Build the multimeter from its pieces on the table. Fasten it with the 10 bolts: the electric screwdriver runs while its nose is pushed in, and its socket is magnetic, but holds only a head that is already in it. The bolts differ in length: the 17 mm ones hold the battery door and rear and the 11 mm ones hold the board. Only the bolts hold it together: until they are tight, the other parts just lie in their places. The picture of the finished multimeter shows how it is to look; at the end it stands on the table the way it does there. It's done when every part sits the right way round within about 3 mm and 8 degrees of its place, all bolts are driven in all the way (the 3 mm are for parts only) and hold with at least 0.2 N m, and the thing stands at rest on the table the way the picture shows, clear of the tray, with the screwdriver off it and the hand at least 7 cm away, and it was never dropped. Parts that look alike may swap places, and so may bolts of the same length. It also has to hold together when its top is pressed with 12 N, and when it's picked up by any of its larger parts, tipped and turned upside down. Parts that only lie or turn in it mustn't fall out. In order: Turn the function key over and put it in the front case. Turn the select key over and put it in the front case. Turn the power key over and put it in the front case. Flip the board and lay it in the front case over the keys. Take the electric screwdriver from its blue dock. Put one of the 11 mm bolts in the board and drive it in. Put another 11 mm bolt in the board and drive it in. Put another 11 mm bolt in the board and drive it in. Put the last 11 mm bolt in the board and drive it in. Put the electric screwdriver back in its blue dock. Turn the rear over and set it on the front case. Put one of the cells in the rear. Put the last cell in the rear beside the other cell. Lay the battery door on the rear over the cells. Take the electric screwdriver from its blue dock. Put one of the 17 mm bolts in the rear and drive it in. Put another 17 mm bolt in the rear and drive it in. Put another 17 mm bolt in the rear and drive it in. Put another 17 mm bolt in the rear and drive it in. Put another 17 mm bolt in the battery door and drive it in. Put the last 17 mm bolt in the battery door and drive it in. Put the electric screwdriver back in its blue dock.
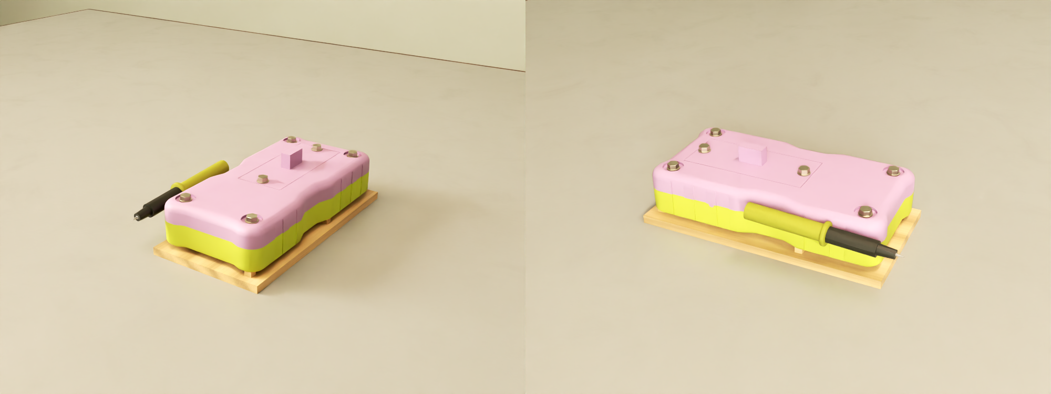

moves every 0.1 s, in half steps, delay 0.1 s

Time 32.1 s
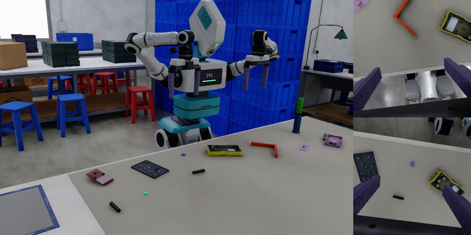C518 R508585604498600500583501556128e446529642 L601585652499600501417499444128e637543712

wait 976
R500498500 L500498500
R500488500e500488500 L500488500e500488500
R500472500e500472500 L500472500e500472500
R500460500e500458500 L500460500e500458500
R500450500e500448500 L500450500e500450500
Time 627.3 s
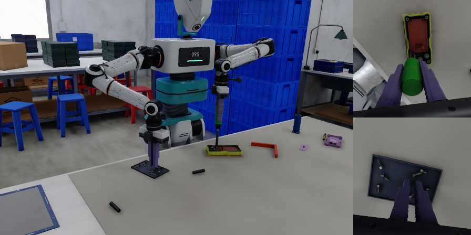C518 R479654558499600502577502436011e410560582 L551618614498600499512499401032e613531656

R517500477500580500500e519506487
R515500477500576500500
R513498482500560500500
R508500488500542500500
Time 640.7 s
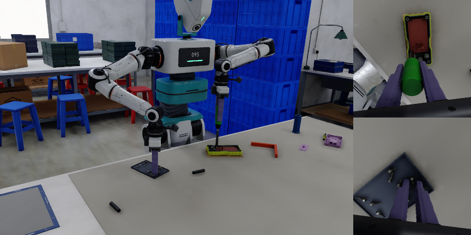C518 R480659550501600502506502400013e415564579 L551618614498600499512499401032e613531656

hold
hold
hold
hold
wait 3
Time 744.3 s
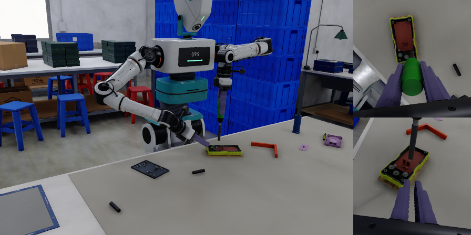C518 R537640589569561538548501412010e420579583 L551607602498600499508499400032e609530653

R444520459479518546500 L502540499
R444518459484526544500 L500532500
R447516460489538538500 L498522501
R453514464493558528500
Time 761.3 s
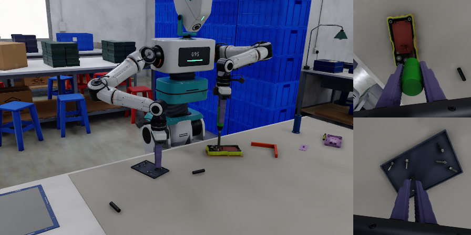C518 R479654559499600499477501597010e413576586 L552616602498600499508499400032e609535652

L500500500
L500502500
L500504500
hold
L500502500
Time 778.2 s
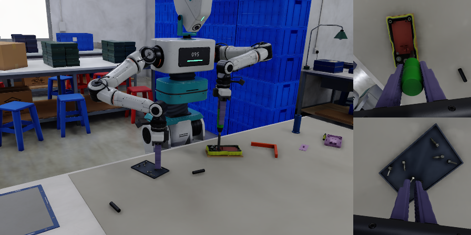C518 R480655558498600499500501600010e413577586 L552618602498600499508499400032e609536652

R500504496500528500500
R501504497500520500500
R500502500500510500500
hold
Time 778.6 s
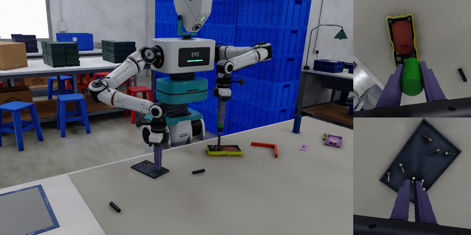C518 R480656558498600499520501598010e414578586 L552618602498600499508499400032e609536652

hold
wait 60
R500502500
R500506500
R500510500
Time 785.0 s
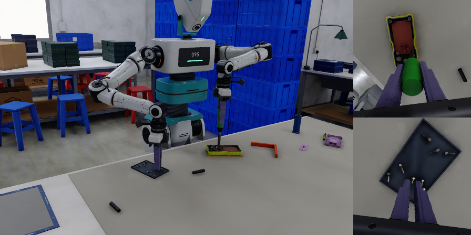C518 R480656558498600499520501598010e414578586 L552618602498600499508499400032e609536652

R500512500
R500510500
R500508500
hold
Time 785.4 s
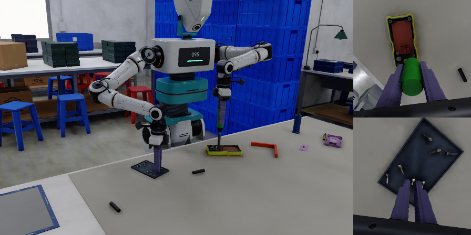C518 R480658558498600499520501598010e414579587 L552618602498600499508499400032e609536652

R500502500
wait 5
R500502500500500500497
hold
hold
hold
hold
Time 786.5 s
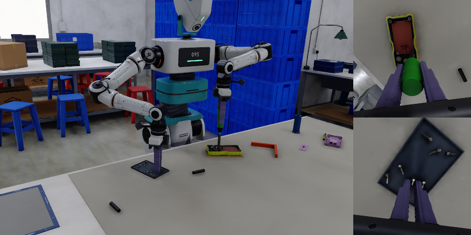C518 R480659558498600499520501598005e414579587 L552618602498600499508499400032e609536652

R500502500500500500497
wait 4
R500502500500500500504
hold
hold
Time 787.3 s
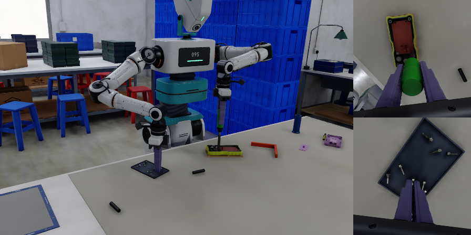C518 R480659558498600499519501598003e414579587 L552618602498600499508499400032e609536652

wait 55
R500500500
R501488502
R503476501500496500500
R507470497501480502500
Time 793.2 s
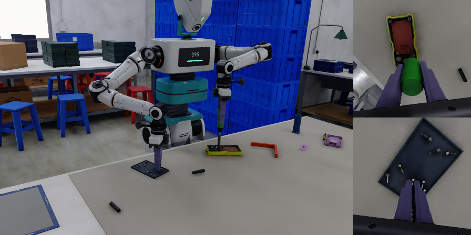C518 R480657558498600499519501598003e414578587 L552618602498600499508499400032e609536652

R516474496500460506500
R525486497499438509500
R530496495499422509500
R533498492497414510500
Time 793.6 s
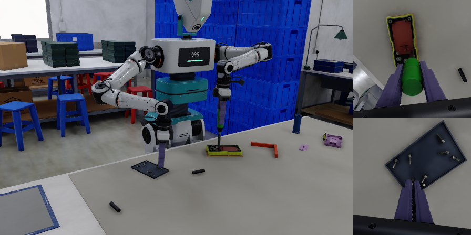C518 R484652557494600498482501598003e418579584 L552618602498600499508499400032e609536652

R535498491495414508500
R536498493492414507500
R538498492492414507500
R540498492491414505500
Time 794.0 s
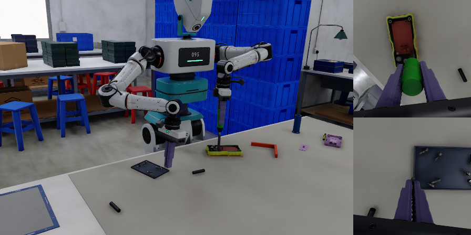C518 R491652554492599489425502567003e426581580 L552618602498600499508499400032e609536652

R537498491491414503500
R538498492490414502500
R541498491490414502500
R542500493489414500500
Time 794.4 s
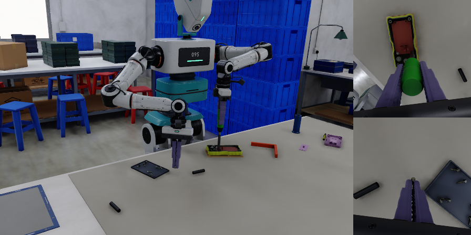C518 R501652551500598479400501507003e429580578 L552618602498600499508499400032e609536652

R545498494490414497500
R543498495492414495500
R543498495491414493500e487478494
R542498499493414492500
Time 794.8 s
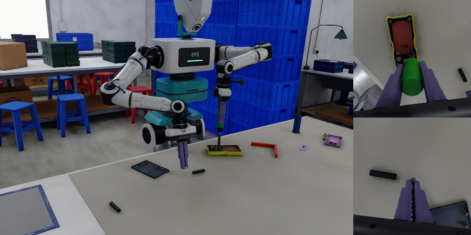C518 R511651549517596477417501444003e428578577 L552618602498600499508499400032e609536652

R543496501493414492500
R543498501495412491500
R542498504497412491500
R543496506498414490500
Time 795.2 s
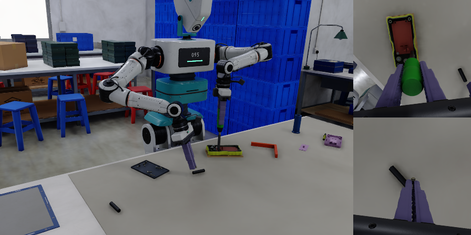C518 R522651549534593490469501405003e427575576 L552618602498600499508499400032e609537652

R540496504500414489500
R536498506500412489500
R536496506502412489500
R535496508503414490500
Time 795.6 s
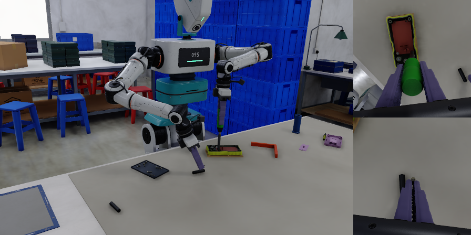C518 R531650551540590516534502406003e434575573 L552618602498600499508499400032e609537652

R533496509504414492500
R531498508506414493500
R531498514508422493500
R537496535509446495500
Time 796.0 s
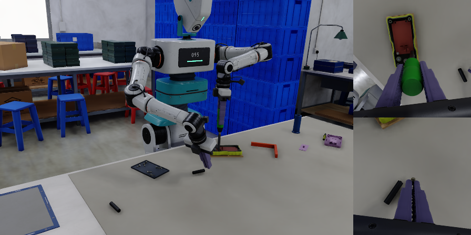C518 R539649554527586544584502446003e456577570 L552618602498600499508499400032e609536652

R543494559509470495500
R549492576509488495500
R555492586513498495500
R557492590513504495500
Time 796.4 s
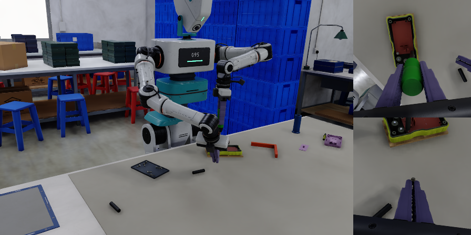C518 R549647568520581555593501464003e471578571 L552618602498600499508499400032e609537652

R558492594513506495500
R559492591514506493500
R559492589514504493500
R559492589512504493500
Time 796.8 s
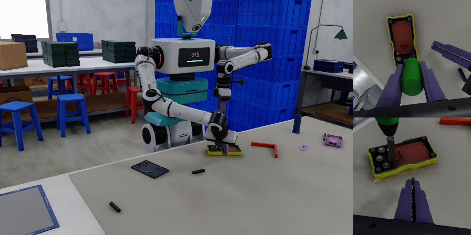C518 R562646588526574562592501461003e474583574 L552618602498600499508499400032e609537652

R554492589512504493500
R548496578513504495500
R538504563509502497500
R524518536505502496500
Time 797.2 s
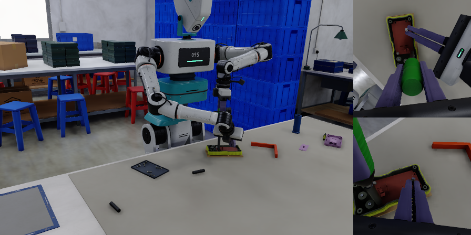C518 R573644605530567568591501459003e479588579 L552618602498600499508499400032e609537652

R507526514
R501526502
R499520498
R500514500
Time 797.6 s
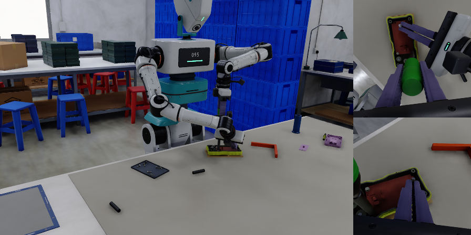C518 R575650609531566569591500458003e481591582 L552618602498600499508499400032e609537652

R500510500
hold
hold
hold
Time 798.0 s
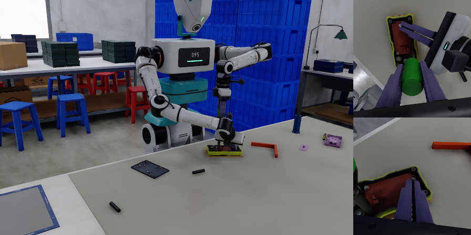C518 R575651609531566569591500458003e482592582 L552618602498600499508499400032e609536652

hold
hold
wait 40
L500502500
L500506500
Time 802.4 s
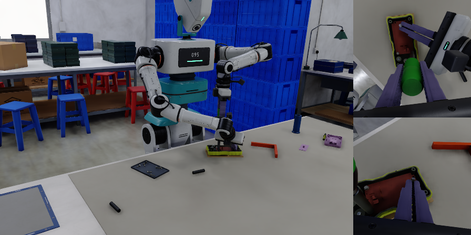C518 R576651609531566569591500458003e482592582 L552618602498600499508499400032e609537652

L500508500
L500508500
L500508500
L500510500
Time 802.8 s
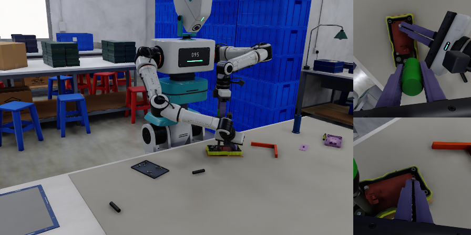C518 R576651609532566569591500458003e482592582 L551619602498600499508499400032e609537651

hold
L500508500
L500510500
hold
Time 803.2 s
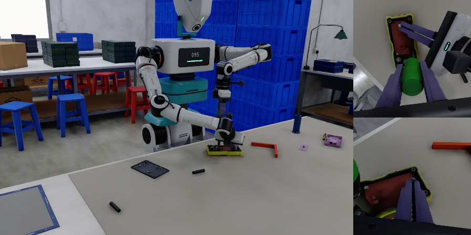C518 R576651609532566569591500458003e482592582 L551619602499600499508499400032e609537651

hold
hold
hold
hold
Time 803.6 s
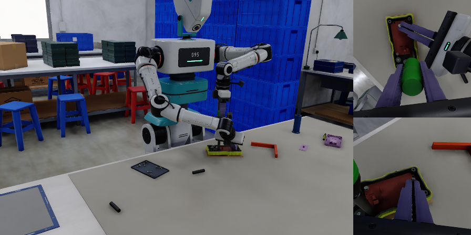C518 R576651609532565569591500458003e482592582 L551620602499600499508499400032e609538651

Le504524500
L500508500
L500510500
L500510500
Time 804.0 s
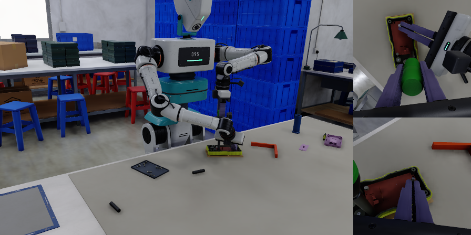C518 R576651609532566569591500458003e482591583 L551620602499600499508499400032e609540651

hold
L500510500
hold
L500510500
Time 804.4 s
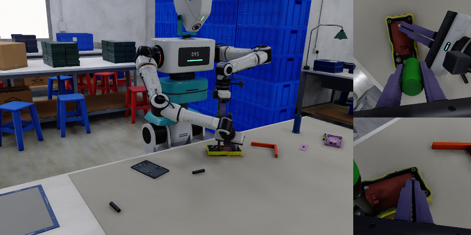C518 R576651609532566569591500458003e482591583 L551620602499600499508499400032e609540651

L500510500
L500512500
hold
hold
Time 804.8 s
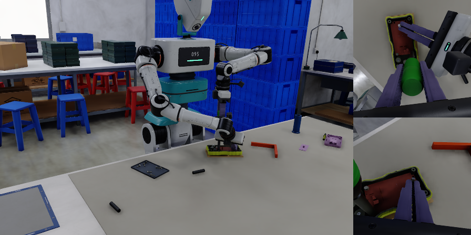C518 R576651609532566569591500458003e482591583 L552620602499600499508499400032e609540651

hold
hold
hold
L500512500
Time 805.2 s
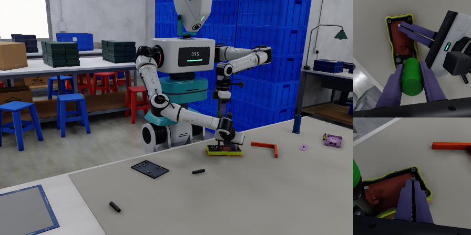C518 R576651609532566569591500458003e482591583 L552620602499600499508499400032e609540651

hold
hold
hold
hold
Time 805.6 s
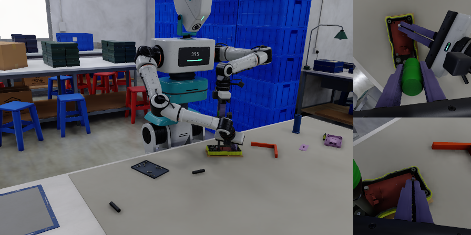C518 R576651609532566569591500458003e482591583 L552621602499600499508499400032e609541651

hold
hold
hold
L500512500
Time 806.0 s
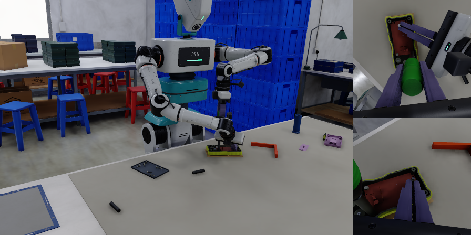C518 R576651609532566569591500458003e482591582 L552621602499600499508499400032e609541651

hold
hold
hold
hold
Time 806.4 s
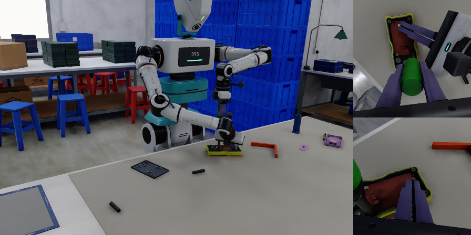C518 R576651609532566569591500458003e482591583 L552621602499600499509499400032e609541651

hold
hold
hold
hold
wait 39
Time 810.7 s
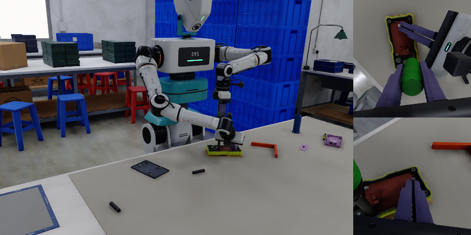C518 R576651609532566569591500458003e482591582 L552621602499600499508499400032e609541651

hold
hold
hold
hold
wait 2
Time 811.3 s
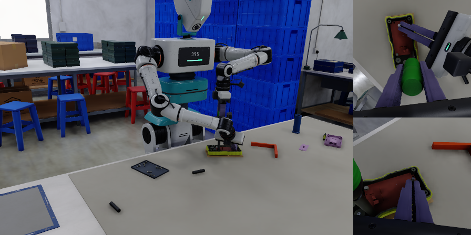C518 R576651609532566569591500458003e482591582 L552621602499600499508499400032e609541651

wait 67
L500510500
L500504500
L500498500
L501492502
L501486502
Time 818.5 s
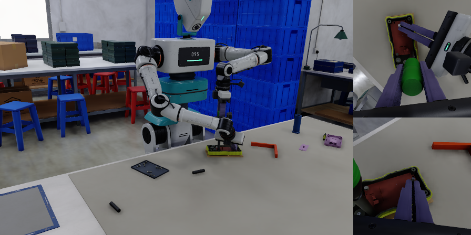C518 R576651609532566569591500458003e482591582 L552620602499600499508499400032e609540651

L501478502
L504472511502504499500
L514476533500512500500
R499504498 L528476552500516500500
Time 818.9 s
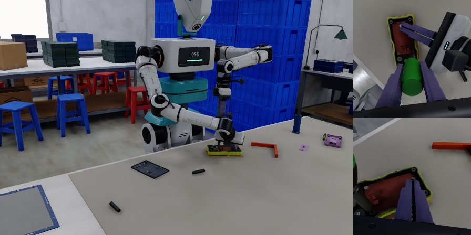C518 R576651609531565569591500458003e482591582 L552616603498600499507499400032e610538652

R499500498 L544470556500514500500
R499494496 L559460544
R498484494 L574450522503494501500
R497476499507506497500 L576446504503484501500
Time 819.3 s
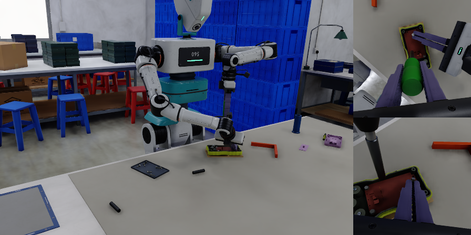C518 R575650608531566568591501458003e481591582 L561610614498600498498498400032e620535664

R500476504518518491500 L565454497502484499500
R500482513527528486500 L544468497501490497500
R503482520531536480500 L518484497
R504484522533540475500
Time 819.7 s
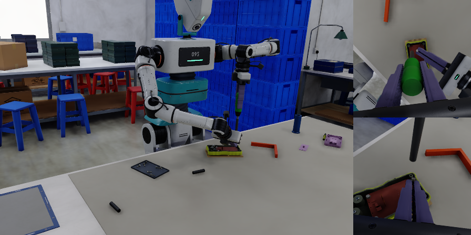C518 R575645609543556571585501447003e473594582 L575600614498600499508500400032e625531672

R503484518532542471500
R501486515527538471500 L500500500
R502488510519530476500
R501492508513520484500
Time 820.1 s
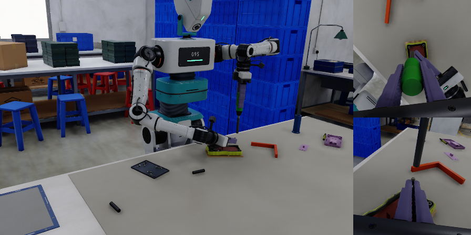C518 R575642612572529563565500424003e455606593 L575600614498600500508500400032e625531672

R501498504506510493500
hold
R500500500
hold
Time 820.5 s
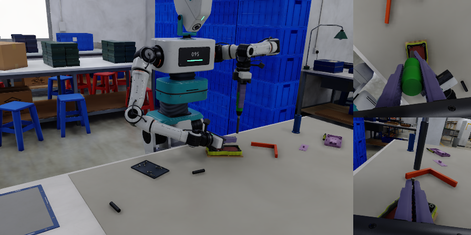C518 R576641613580520557558500418003e451610598 L575600614498600500508500400032e625531672

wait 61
R500498500
R503494501499500503500
R507490502496500506500
R510488503493500509500
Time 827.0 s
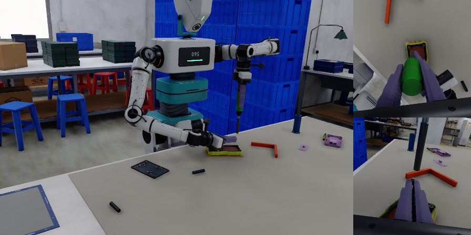C518 R576640613580521557558500418003e451609598 L575600614498600500508500400032e625531672

R510486503493500509500
R507484502496500506500
R504488499
R500492500
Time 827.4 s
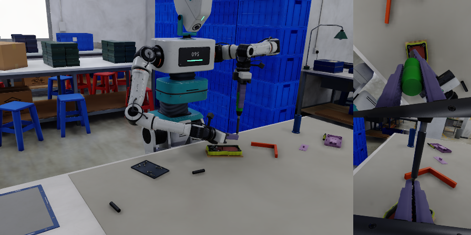C518 R578637614578528556558500418003e452606593 L575600614498600500508500400032e625531672

hold
R498496501
R497498499501498497500
R500500500505498492500
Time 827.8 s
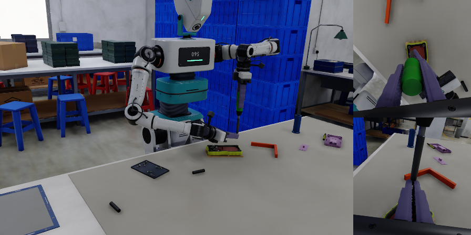C518 R578636614578528555558500418003e451606593 L575600614498600500508500400032e625531672

R503500501508500488500 L502498499499496498500
R501500502507502491500 L502498499500488500500
R501498502504500494500 L502498499500474500500
L500498500499458498500e499488503
